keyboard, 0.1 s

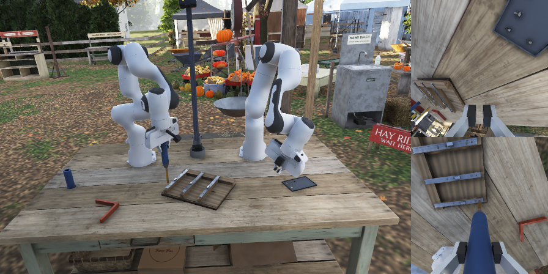R -229 542 1214, 0 100 0, -57 0 -82, 32. L 316 676 1190, -40 90 15, 63 39 -67, 9. Camera 798, -2 38 93, 100 5 0

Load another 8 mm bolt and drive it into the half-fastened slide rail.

R> x32 L> d5 f3 w3 k3 e6
